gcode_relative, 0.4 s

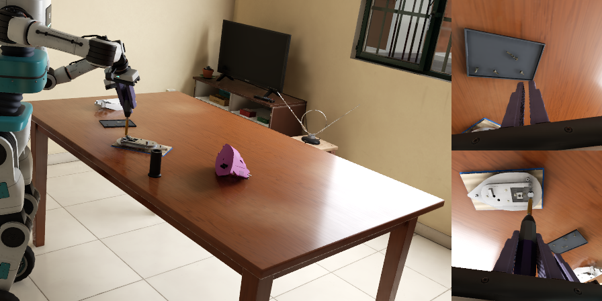R 457 35 166, 27 37 -89, -80 60 0, 29. L 468 277 67, 33 -21 -92, 79 60 15, 9. Base. Camera 335 -2084 726, 24 92 -32, 97 -21 12

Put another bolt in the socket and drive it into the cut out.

T1 G91 G1 X0.0 Y0.0 Z0.0 A0.0 B0.0 C0.0 S19.0
T2 G91 G1 X1.6 Y0.5 Z-12.7 A-4.7 B5.6 C2.5 S9.6
